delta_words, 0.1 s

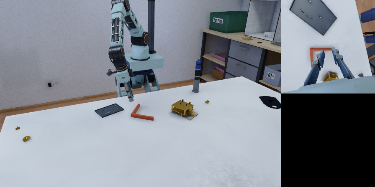R -63 573 1165, 23 97 11, -4 -10 99, 30. Base. Camera 663, 0 43 90, 100 1 0

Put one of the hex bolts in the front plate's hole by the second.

R left 47 down 9 away 5 tipnear 3 cw 3 tipleft 7
